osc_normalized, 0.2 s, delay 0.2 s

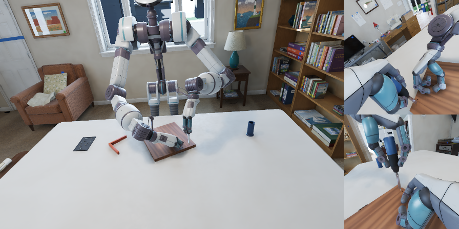R 612 128 28, -56 33 -76, 50 86 0, 0, tips 24 44 133, 27 73 135, 9 55 93. L 624 211 146, 0 -1 -100, -98 18 -1, 21, tips 22 -36 153, 34 -79 154, 9 -77 154. Base. Camera 1546 199 760, -87 -7 -49, -4 100 -9

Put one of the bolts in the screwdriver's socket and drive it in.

[0.000, 0.000, 0.000, 0.000, 0.000, 0.000, 1.00, 0.000, 0.000, 0.000, 0.000, 0.000, 0.000, 0.000, 0.000, 0.000, -0.001, 0.000, -0.020, 0.000, 0.000, 0.000, 0.89, 0.000, 0.000, 0.000, 0.000, 0.000, 0.000, 0.000, 0.000, 0.000, 0.000, 0.000, 0.000]
